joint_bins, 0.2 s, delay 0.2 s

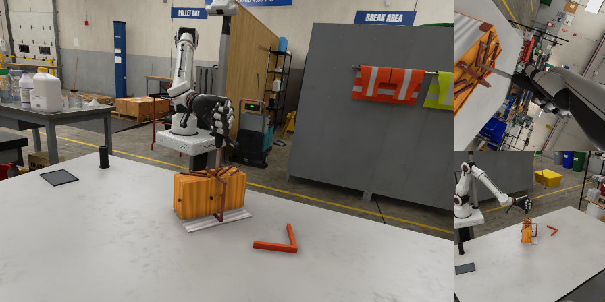R joints -40 17 112 -56 -50 -15, 509 575 300, 68 65 -34, -69 73 1, 0, tips 92 136 113, 31 50 89, 8 51 78, -17 52 68, -42 62 70. Torso joints 482. Base. Camera 1173 1024 503, -81 -51 -30, -56 82 10

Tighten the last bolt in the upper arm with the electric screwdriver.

128 127 127 126 129 130 1 128 128 128 128 128 128 128 128 128 128 128 128 128 128 128 128 128 128 128
